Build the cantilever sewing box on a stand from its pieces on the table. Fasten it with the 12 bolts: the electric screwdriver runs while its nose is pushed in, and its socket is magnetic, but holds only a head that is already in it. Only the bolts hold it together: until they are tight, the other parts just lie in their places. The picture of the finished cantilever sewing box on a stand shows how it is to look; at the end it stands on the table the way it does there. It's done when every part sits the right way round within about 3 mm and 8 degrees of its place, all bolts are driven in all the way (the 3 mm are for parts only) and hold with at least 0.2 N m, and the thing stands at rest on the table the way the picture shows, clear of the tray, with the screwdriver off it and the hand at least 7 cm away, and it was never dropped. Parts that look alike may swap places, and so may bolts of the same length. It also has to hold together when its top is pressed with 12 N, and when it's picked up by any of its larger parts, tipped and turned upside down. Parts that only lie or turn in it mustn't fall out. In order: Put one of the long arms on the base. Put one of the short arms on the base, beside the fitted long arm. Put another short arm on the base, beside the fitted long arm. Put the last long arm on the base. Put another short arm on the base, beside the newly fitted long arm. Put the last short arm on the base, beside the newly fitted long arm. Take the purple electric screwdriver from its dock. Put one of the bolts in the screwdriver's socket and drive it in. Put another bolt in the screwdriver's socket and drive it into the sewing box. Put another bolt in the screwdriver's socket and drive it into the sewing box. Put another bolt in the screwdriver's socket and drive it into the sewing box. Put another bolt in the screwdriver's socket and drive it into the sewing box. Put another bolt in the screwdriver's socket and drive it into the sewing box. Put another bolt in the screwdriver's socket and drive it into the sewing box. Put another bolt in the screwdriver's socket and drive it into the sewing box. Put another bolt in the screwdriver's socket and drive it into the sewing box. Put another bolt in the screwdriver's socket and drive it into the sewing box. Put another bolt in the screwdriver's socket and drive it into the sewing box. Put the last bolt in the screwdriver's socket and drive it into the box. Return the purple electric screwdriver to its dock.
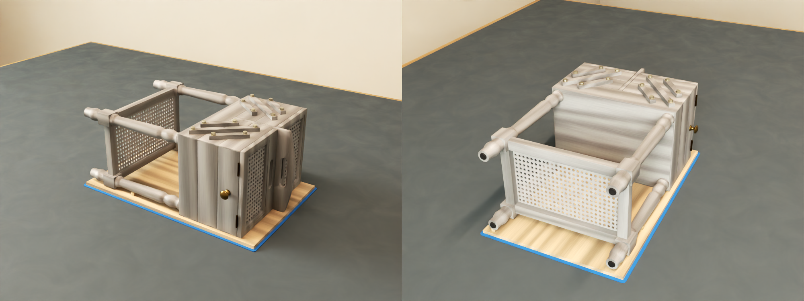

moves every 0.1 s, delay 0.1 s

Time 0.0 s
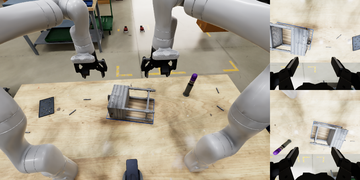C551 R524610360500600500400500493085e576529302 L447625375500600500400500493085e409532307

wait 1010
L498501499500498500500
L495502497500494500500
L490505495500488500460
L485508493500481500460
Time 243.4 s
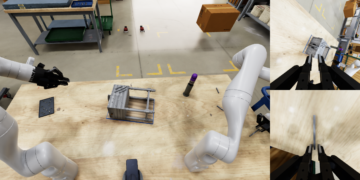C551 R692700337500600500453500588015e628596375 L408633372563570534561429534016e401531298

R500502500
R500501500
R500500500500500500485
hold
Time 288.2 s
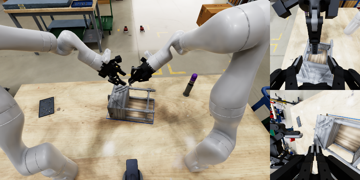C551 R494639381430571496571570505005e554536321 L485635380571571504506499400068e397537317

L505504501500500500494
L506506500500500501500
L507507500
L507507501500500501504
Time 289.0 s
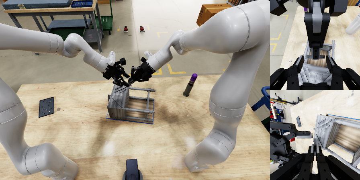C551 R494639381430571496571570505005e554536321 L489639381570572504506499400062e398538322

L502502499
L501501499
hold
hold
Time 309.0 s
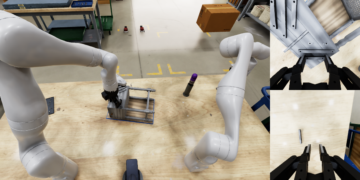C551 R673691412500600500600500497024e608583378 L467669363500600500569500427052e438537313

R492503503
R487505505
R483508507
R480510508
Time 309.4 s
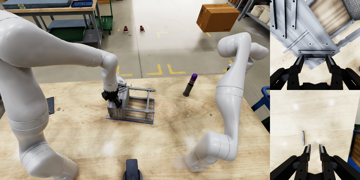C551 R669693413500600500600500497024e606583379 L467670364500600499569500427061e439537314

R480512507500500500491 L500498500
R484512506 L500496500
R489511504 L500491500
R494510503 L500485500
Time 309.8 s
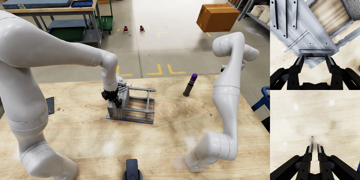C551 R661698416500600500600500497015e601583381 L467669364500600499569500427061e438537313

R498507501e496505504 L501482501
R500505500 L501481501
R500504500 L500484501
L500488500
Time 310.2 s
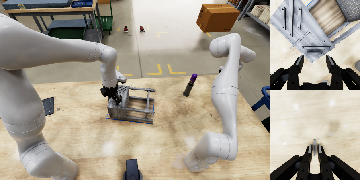C551 R660701417500600500600500497015e599585382 L468661364500600500569500427061e436535310

L500493500
R500500500
L500500499
R500500500500500500485
hold
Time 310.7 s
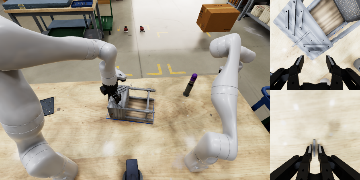C551 R660701417500600500600500497015e599586382 L468658364500600500569500427061e434534308

hold
hold
hold
hold
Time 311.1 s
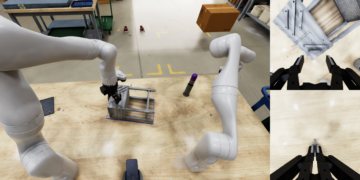C551 R660701417500600500600500497005e599586382 L468659364500600500569500427061e434534308

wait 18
R500498500
R500495500
R499488500
R497482500
R491473499500500501500
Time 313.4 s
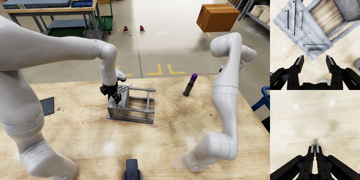C551 R660698417500600500600500497005e599584382 L468659364500600499569500427061e434534308

R486467497500500503500
R480463496499500504500
R475462495499499505500
R472461495499499506500e488478487
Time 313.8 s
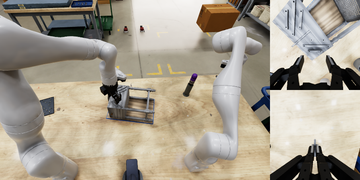C551 R653684416496600500600504497005e596576377 L468659364500600499569500427061e434534308

R474461493499499506500
R473460493499499507500
R472459494499499507500
R471458494499499506500
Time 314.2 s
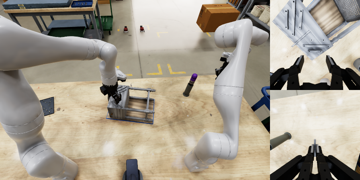C551 R642667413487599500599513499005e591565370 L468659364500600499569500427061e434534308

R470459495499499506500e489482484
R471460495499499506500
R471463494499500507500
R467467494500499507500
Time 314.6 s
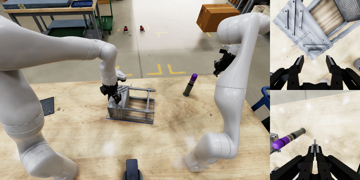C551 R630650410479598499598521500005e587557363 L468659364500600499569500427061e434534308

R463473493500499506500
R460484491499499506500e483488486
R457493490499499506500
R454498489499499506500
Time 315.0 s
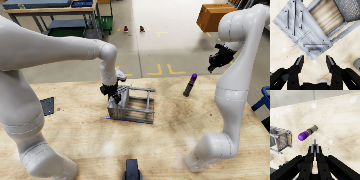C551 R614640407471596499596529501005e581550355 L468659364500600499569500427061e434534308

R452500489500499506500
R452501488500500506500
R452500489499500506500e483490483
R452498490500499506500
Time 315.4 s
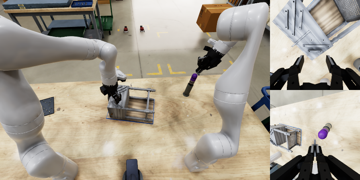C551 R593640402463593498593537501005e574545348 L468659364500600499569500427061e434534308

R452498490500499506500
R451497490500499506500 L501498501500501498500
R450498490500499506500e486492482 L502496503500503496507
R451499490500499506500 L505492507501507492500
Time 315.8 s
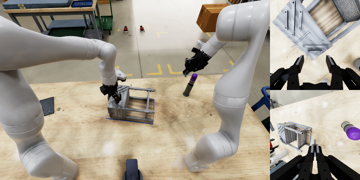C551 R572640398455589497589545502005e568541340 L468658364501600499568499426061e434534308

R453499491500500506500 L508488509502511488500
R458499491500500505500 L509485511503512486500e473496499
R464498491500499504500 L510484511504512485500e470497502
R468498491500500504500 L510484511504512485500e471498503
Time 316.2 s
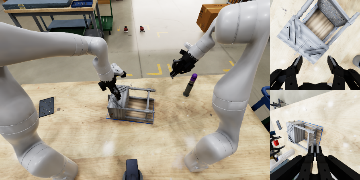C551 R553639394448586497586552503005e564538333 L471653368518598501555491417068e427533308

R468498491500500504500 L511484511504512485500
R467499492500499504500 L512485511505512484500e475501506
R467500493500499504500 L513486511506512484500e473502509
R466500492500500504500 L512486512507512484500e472503511
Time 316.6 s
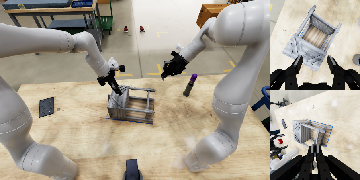C551 R539639391444583496582556504005e562536328 L476647373539592503537487408068e416532309

R465500493501500504500 L512484512507512484500e470505512
R463501492500500504500 L511483512508512484500e466507515
R459502493500500505500 L511482511508511484500e465509515
R453502492500500506500 L509482511508510485500
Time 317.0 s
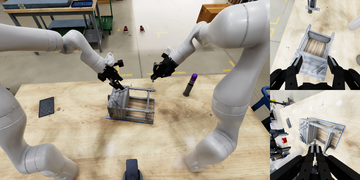C551 R524639388439579496579561504005e560536325 L482640378559581504517493402068e404534314

R452502491500500506500 L507486508506508488500
R454502489501500506500 L505491505504505492500
R459501490501500505500e490500494 L503496502502502496500
R465499492500500504500
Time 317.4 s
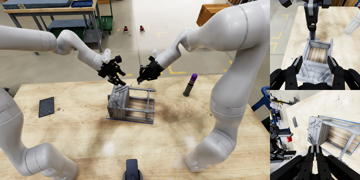C551 R504640383432574495574568504005e556536323 L484635380570571504507499400068e395537318

R475498494500500503500
R484498496
R493499498
R497499500500500501500
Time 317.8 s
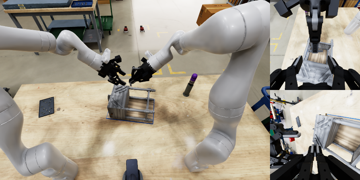C551 R494640381430571495571570504005e553536321 L484635381570571504507499400068e394537318

hold
hold
R501501500
hold
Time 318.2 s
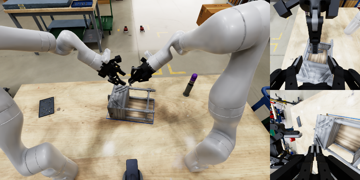C551 R494640381430571495571571504005e553536322 L484635381570571504507499400068e394537318

hold
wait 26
L501501500
L502502500
L504504499499500500494
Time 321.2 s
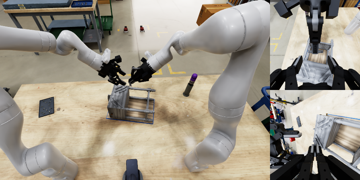C551 R494640381430571495571571504005e553536322 L485635381570571504507499400068e394537318

L506506500
L508508500
L509508500500499501504
L509507500500499501514
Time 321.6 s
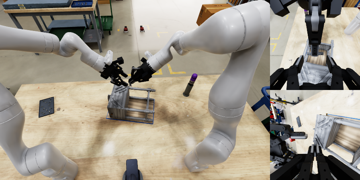C551 R494640381430571495571570504005e553536322 L487638381570571503507498400062e395538321

L507506501499499501500
L505505502
L504502500500500500485
L502501500
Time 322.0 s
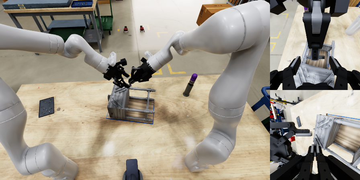C551 R494640381430571495571570504005e553536322 L490640381569572503508497400076e396539324

L501501500
hold
L500501500
hold
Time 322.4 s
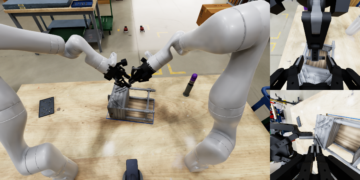C551 R494640381430571495571571504005e553536322 L491640381570572504508498400062e396539324

hold
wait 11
L500500500500500500480
hold
hold
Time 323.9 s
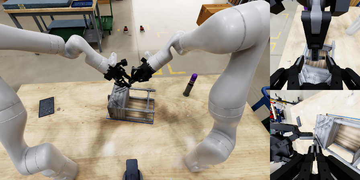C551 R494640381430571496571570504005e553536322 L491641381570572504508498400053e396539324

hold
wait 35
R500499500500500500514
R500499500500500500510
hold
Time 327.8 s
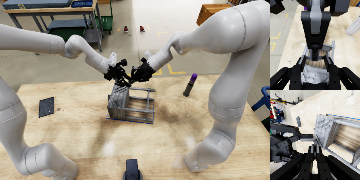C551 R494640381430571496571570504005e553536322 L491641381570572503508498400052e396539324

hold
hold
R502499500
R504497501
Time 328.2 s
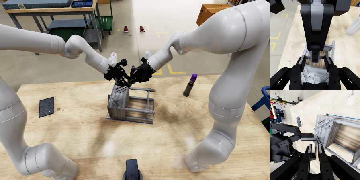C551 R494640381430571496571570504016e553536321 L491641381570572504508498400052e396539324

R508493501
R513489501500500500540
R519487502498502499540 L499499500
R526489504496506498540 L497499499499499501500
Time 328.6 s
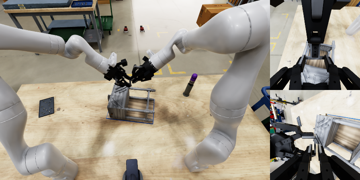C551 R497637381430571496571570504016e555535320 L491641381570572504508498400052e396539324

R533493507492510497527 L494501498497497505500
R540498509488515496500 L491505495495494509500
R541501511487517495500 L490509493493491512500
R538503509488516495500 L490513492492490514500e532491484
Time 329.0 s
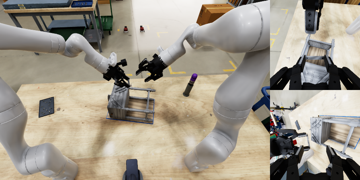C551 R511634384432573498573567486062e560534319 L488641380565576503512494401052e400538321

R534504508489516495500 L491515491492489516500e537492486
R532505507490515495500 L491515491493489516500e536494487
R530504507491514496500 L491515492494488516500
R528503507491514497500e497502506 L491516492494488516500e531499493
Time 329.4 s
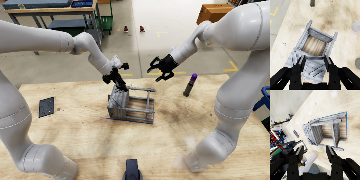C551 R526635387437578501570558459062e561534319 L484647376547588503530487405052e413535316

R528502506491514497500 L492516492495488516500e533500495
R530503506491515496500 L491517492495488516500e533502496
R533503507490516496500 L490518492496487516500e535504497
R535504508490517496500 L490520492497487517500
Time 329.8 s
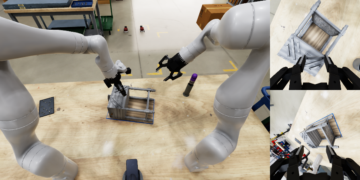C551 R539636390441581504561548437062e561534321 L480654373526596501549488414052e426535314

R541506510489520496500 L492521492497487516500e534507501
R547507512488524496500 L493523492498489514500
R550507512487526496500 L495519494499493509500
R550507511488526496500 L498514496499497505500
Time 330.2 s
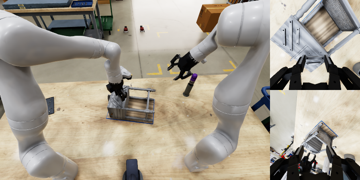C551 R557638394448585507541533415062e561536327 L476662369505600500566497425052e439537314

R549507511489526497500 L499508499
R548507513489527497500e500512526 L500505499
R549506513489527497500
R549505512491527497500
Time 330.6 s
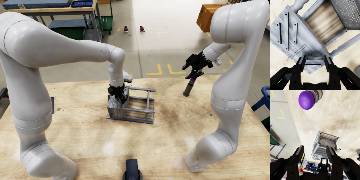C551 R578641398455589511505515401062e562540337 L476667368500600499568499427052e442539316

R548504511492526498500
R542505511493523498500 L500500501
R531507509494518498500e503513521
R519509506496513499500
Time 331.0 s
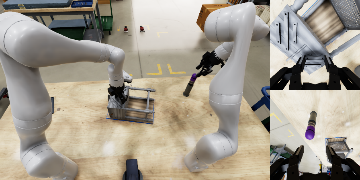C551 R597643403464592515468503405062e566545347 L476667368501600499568499427052e442539316

R509509504498507500500
R504506503500503499500
hold
R499501500
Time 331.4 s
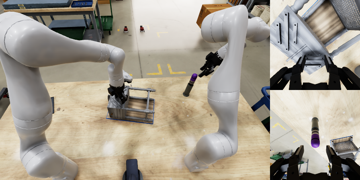C551 R603646405466593516456500410062e566549352 L476667369501600499568499427052e442539316

R500500500500500500500
hold
hold
hold
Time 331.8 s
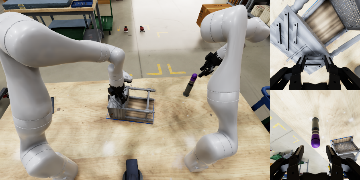C551 R603646405467593516456500410062e566549352 L476667369501600499568499427052e442539316

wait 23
L501501501
L501503501
L502504501
L501504501
L501503500500500501500
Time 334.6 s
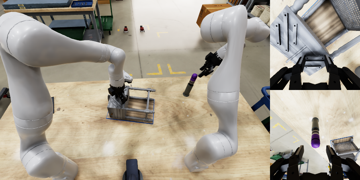C551 R603646405467593516456500410062e566549352 L476668369501600499568499427052e443540317

L500503500
L501503499500500500500
L500503500
L500503500
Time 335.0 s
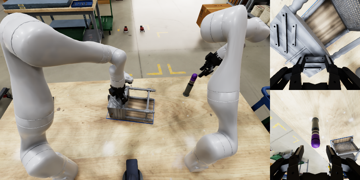C551 R603646405467593516456500410062e566549352 L476669369500600499568500427052e444540317

hold
hold
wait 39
L500502500500500500515
L500502500500500500509
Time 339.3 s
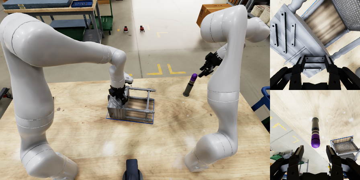C551 R603646405467593516456500410062e566549352 L476669369500600499568499427052e444540317

hold
hold
hold
hold
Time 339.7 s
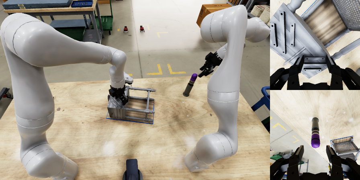C551 R603646405467593516456500410062e566549352 L476670369500600499568499427061e444540318

hold
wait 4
L500497500
L500493500
L500488500
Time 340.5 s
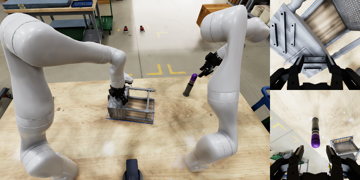C551 R603646405467593516456500410062e566549352 L476669369500600499568499427061e444540318

L499484498500499500460
L496481499500496500460
L490481501500490500460
L481484503500482500462
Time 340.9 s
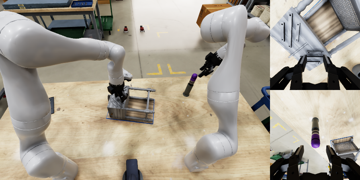C551 R603646405467593516456500410062e566549352 L475662369500600499571500430036e441538314

L472489504500474500500
L464494503500468500500
L459499502500464500500
L458501501500462500500
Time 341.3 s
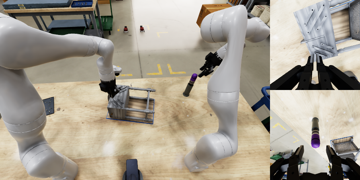C551 R603646405467593516456500410062e566549352 L462658370500600500593500464009e437536310

L458500500500461500500
L459499500500461501500
L460499501499462501500
L459500502500462500500
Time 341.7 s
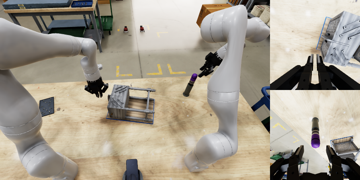C551 R603646405467593516456500410062e566549352 L445658370500600500598500520009e432534307

L457501501500461500500
L457501501500461500500e499500501
L458501503500461501500
L459501503500462501500
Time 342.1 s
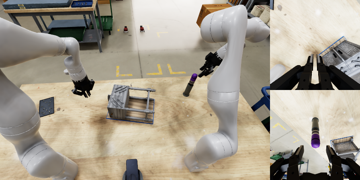C551 R603646405467593516456500410062e566549352 L427658370501600500571499571009e430533306

L458501501500462501500
L458500500500461500500
L459499501500461500500
L459499502500462500500
